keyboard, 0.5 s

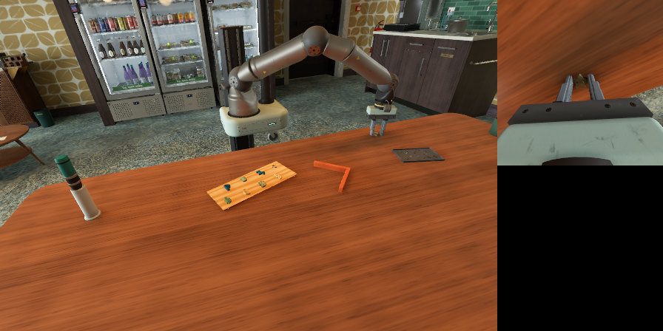R 549 509 1035, 0 100 0, -99 0 17, 29. Base. Camera 522, -4 53 85, 100 8 0

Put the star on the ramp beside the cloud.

> a36 r47 s17 e2 x3
